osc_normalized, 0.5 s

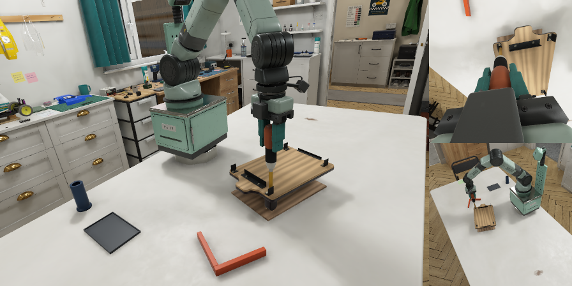R 459 -210 235, 0 1 -100, -94 34 0, 34. Camera 717 -763 517, -57 71 -41, 80 59 -8

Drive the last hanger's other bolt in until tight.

[0.002, 0.001, -0.007, 0.000, 0.000, 0.000, 0.49]
